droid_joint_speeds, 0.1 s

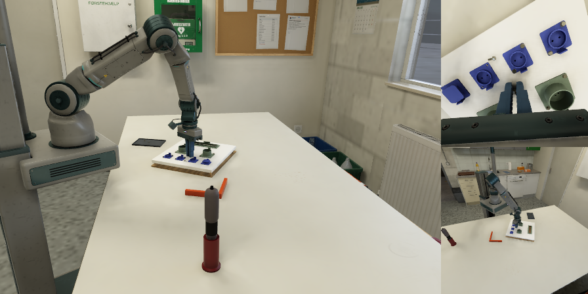R joints 41 53 40 115 -61 36 -146, 505 -74 46, 0 0 -100, -12 99 0, 6. Torso joints 546. Base. Camera -253 -1186 569, 60 72 -34, 77 -64 2

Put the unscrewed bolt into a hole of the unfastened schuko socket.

[0.00, 0.00, 0.00, 0.00, 0.00, 0.00, 0.00, 0.82, 0.000, 0.000, 0.000, 0.00]
